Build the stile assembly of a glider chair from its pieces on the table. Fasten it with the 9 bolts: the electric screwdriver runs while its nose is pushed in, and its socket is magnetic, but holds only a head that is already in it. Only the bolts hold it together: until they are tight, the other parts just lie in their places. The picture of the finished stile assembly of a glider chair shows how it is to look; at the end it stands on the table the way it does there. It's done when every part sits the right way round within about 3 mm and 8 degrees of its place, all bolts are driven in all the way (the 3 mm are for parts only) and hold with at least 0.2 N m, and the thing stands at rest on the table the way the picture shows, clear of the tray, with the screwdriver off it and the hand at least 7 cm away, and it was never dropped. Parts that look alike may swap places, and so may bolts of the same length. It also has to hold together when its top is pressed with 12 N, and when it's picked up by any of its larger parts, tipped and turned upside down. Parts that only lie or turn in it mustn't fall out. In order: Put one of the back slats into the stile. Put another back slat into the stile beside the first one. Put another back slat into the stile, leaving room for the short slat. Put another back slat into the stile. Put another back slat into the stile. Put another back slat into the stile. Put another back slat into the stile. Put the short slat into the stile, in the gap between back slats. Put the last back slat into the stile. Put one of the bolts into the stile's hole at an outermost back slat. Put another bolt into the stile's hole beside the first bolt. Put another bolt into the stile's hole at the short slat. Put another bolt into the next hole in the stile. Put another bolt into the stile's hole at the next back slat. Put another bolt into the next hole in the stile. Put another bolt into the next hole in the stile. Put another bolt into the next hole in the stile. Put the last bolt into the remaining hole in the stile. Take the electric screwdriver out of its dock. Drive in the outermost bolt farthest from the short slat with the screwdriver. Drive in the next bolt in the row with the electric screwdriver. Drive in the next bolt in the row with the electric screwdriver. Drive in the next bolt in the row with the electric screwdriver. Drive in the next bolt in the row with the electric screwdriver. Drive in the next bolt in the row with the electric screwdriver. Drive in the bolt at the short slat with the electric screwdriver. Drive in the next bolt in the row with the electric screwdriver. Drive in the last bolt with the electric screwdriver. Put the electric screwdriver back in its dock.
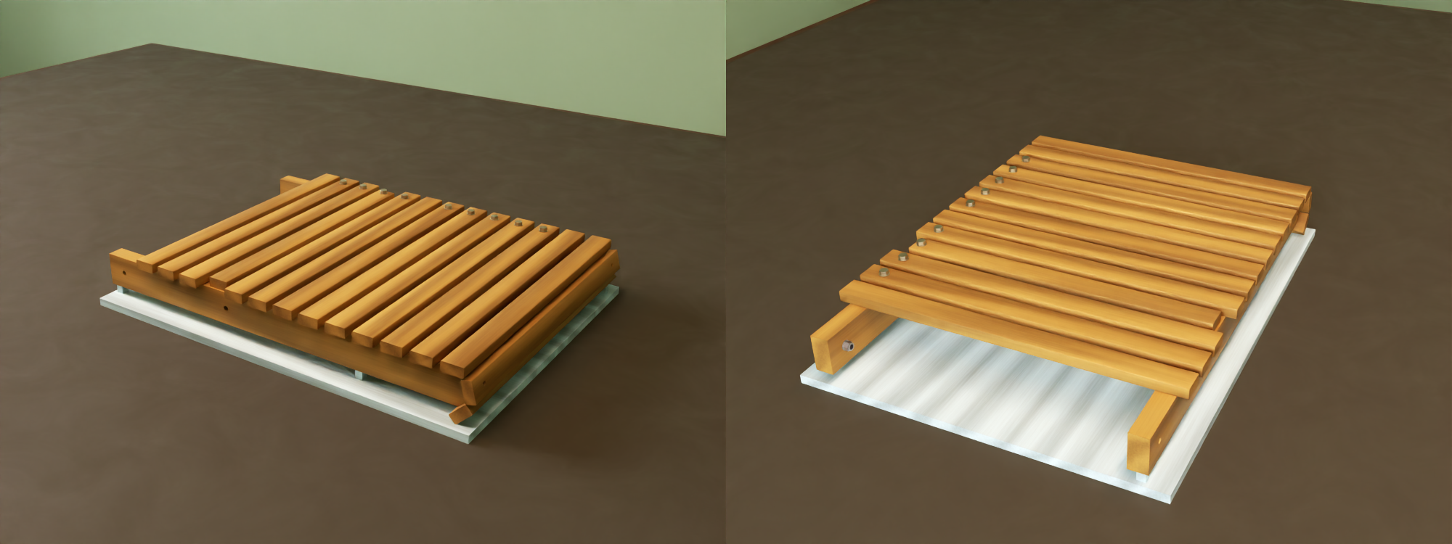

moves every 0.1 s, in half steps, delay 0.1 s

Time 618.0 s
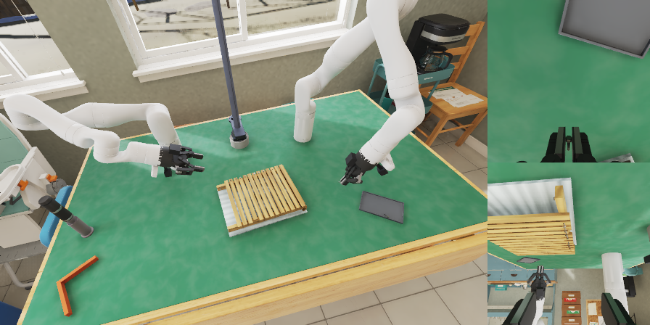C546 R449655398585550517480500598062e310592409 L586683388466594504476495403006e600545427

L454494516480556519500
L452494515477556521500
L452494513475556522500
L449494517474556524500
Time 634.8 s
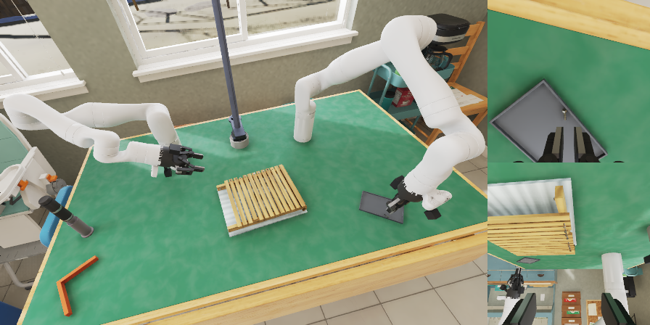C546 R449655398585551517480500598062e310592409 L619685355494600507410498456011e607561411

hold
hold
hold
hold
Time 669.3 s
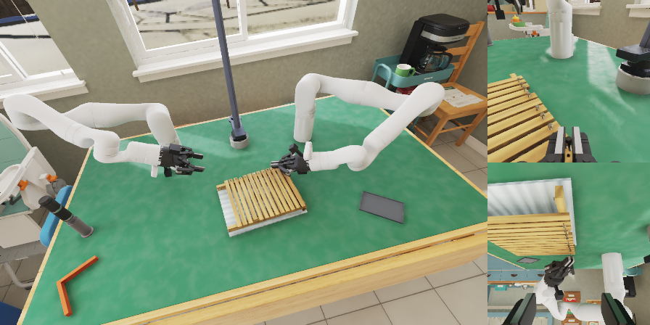C546 R449655398585550517480500598062e310592409 L521681413411533530531499595006e654623426

L498508499
L501508498
L501506498
L500506500
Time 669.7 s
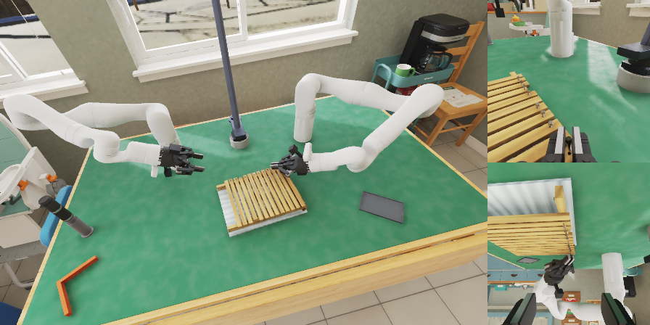C546 R449655398585550517480500598062e310592409 L520683413411533530531499595006e654624425

L500504500
L500504500
hold
L500502500
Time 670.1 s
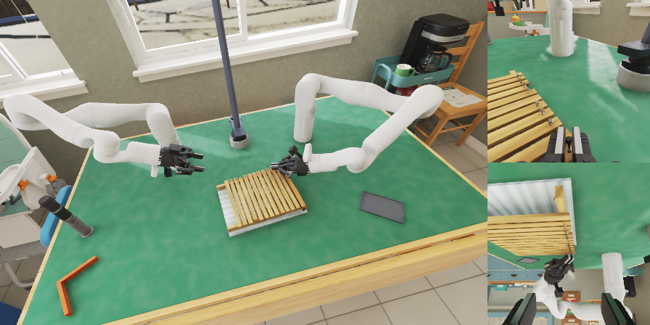C546 R449655398585550517480500598062e310592409 L520683413411533530531499595006e654625425

L500502500
L500504500
L500504500
L500504500
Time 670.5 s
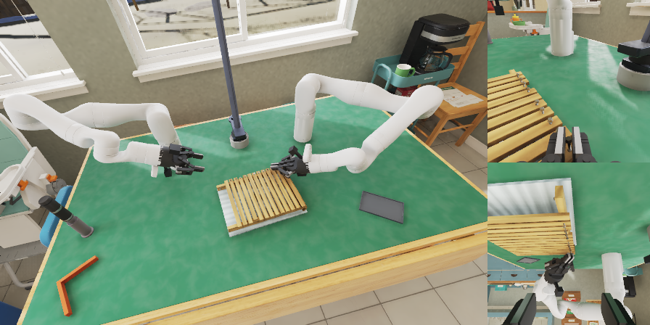C546 R449655398585550517480500598062e310592409 L520684413411533530531499595006e654625425

hold
L500502500
L500502500
hold
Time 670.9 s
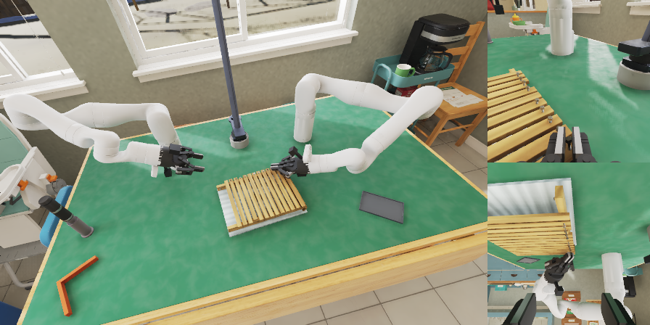C546 R449655398585550517480500598062e310592409 L520685413411533530531499595006e654626425

hold
hold
hold
hold
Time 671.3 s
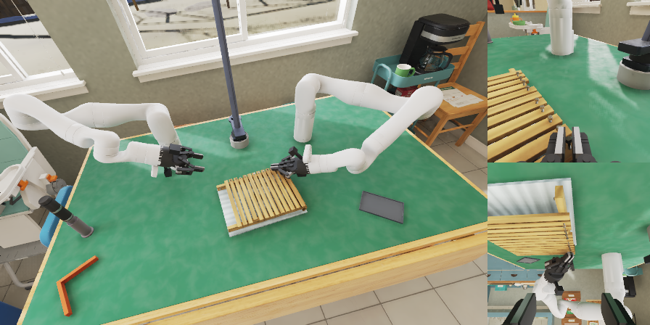C546 R449655398585550517480500598062e310592409 L520685413411533530531499595006e654626425

hold
hold
hold
hold
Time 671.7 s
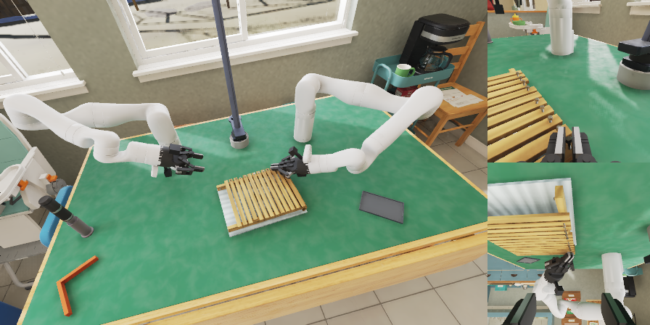C546 R449655398585550517480500598062e310592409 L520685413411533530531499595006e654626425

hold
hold
hold
hold
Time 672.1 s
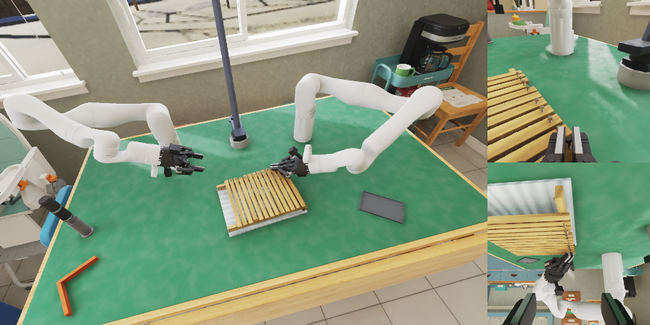C546 R449655398585550517480500598062e310592409 L520685413411533530531499595006e654626425

hold
hold
hold
hold
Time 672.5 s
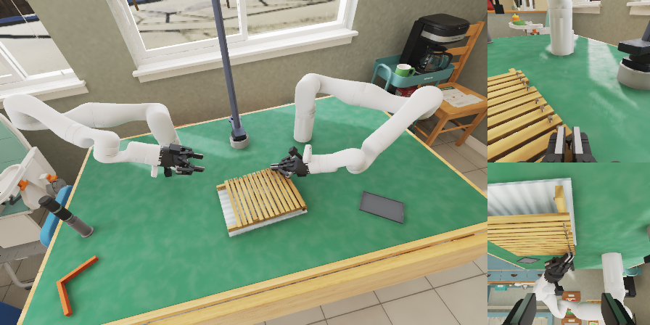C546 R449655398585550517480500598062e310592409 L520685413411533530531499595006e654626425

hold
hold
hold
hold
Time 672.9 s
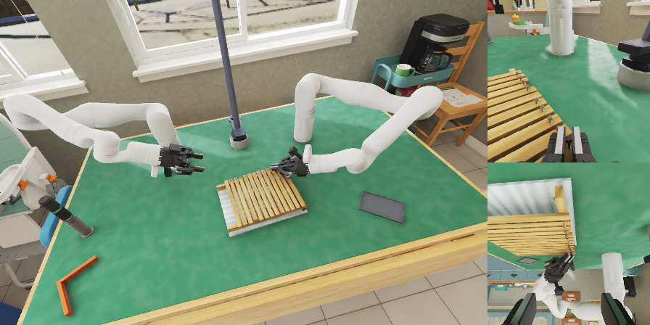C546 R449655398585550517480500598062e310592409 L520685413411533530531499595006e654626425

hold
hold
hold
hold
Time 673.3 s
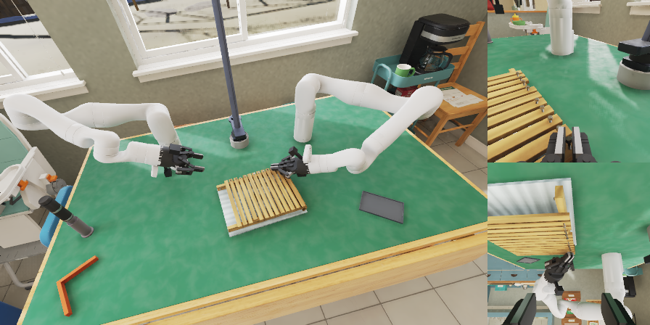C546 R449655398585550517480500598062e310592409 L520685413411533530531499595006e654626425

hold
hold
hold
hold
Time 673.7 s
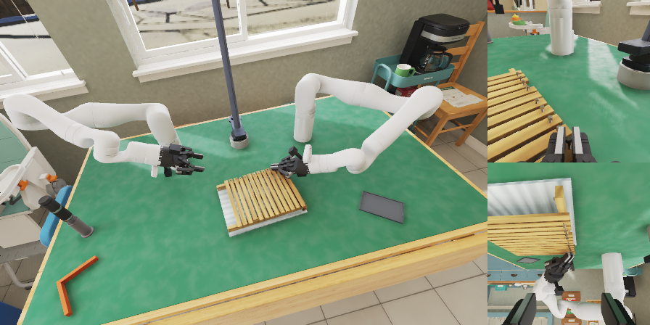C546 R449655398585550517480500598062e310592409 L520685413411533530531499595006e654626425

hold
hold
hold
hold
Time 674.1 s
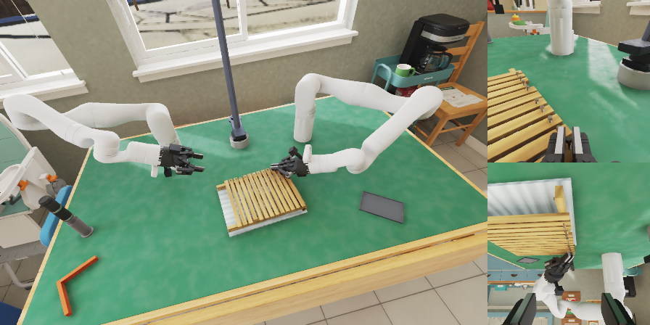C546 R449655398585550517480500598062e310592409 L520685413411533530531499595006e654626425

hold
hold
hold
hold
hold
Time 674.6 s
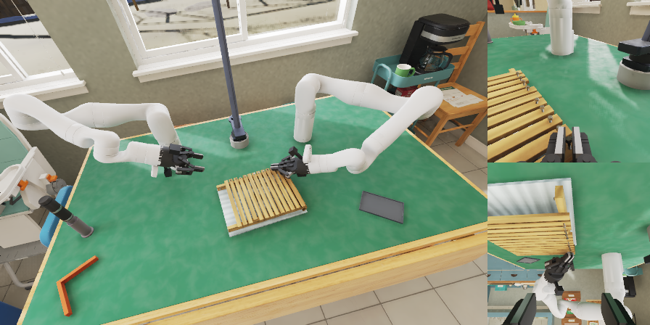C546 R449655398585550517480500598062e310592409 L520685413411533530531499595006e654626425

hold
hold
hold
hold
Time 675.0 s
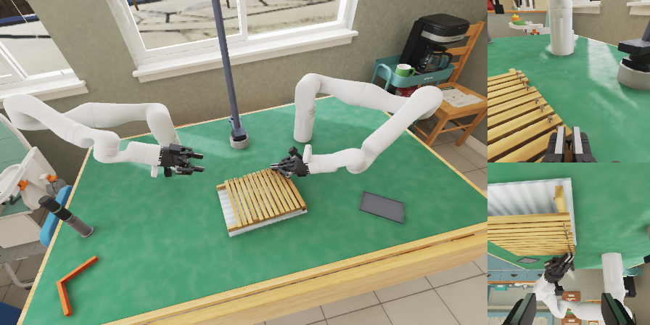C546 R449655398585550517480500598062e310592409 L520685413411533530531499595006e654626425

hold
hold
hold
hold
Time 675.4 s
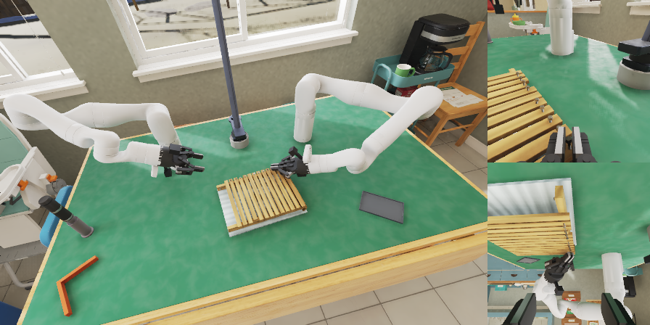C546 R449655398585550517480500598062e310592409 L520685413411533530531499595006e654626425

hold
hold
hold
hold
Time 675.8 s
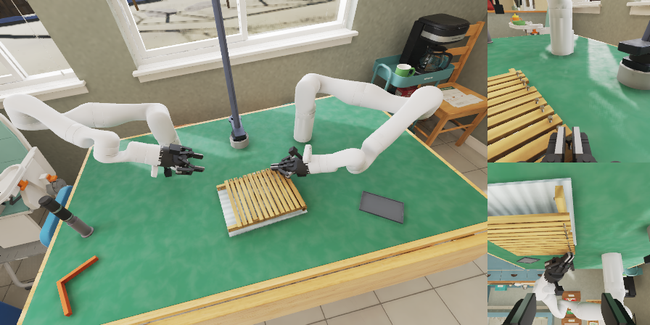C546 R449655398585550517480500598062e310592409 L520685413411533530531499595006e654626425

hold
hold
hold
hold
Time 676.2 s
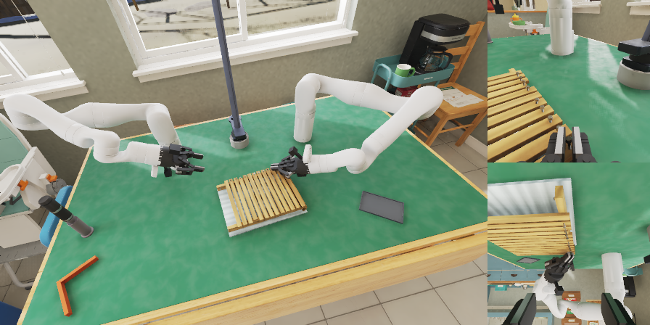C546 R449655398585550517480500598062e310592409 L520685413411533530531499595006e654626425

hold
hold
hold
hold
hold
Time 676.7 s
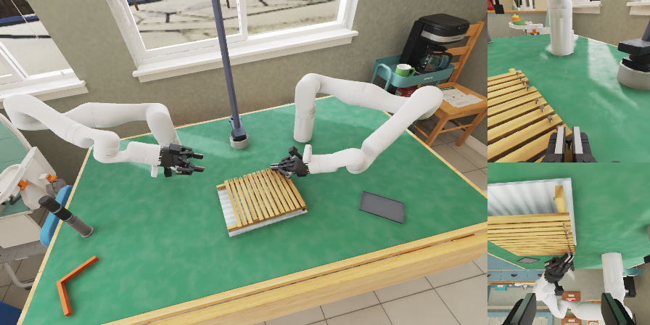C546 R449655398585550517480500598062e310592409 L520685413411533530531499595006e654626425

L500500500500500500504
hold
hold
hold
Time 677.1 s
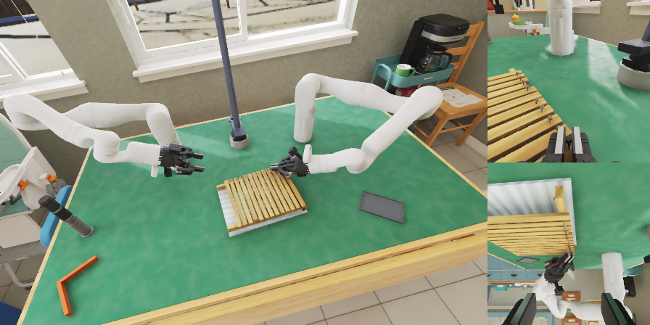C546 R449655398585550517480500598062e310592409 L520685413411533530531499595006e654626425

R498500499 L500498500
R488498497499500502500 L502494499
R477494491498500506500e490502526 L505488497
R461492483497500510500e485504537 L509482492501496498500
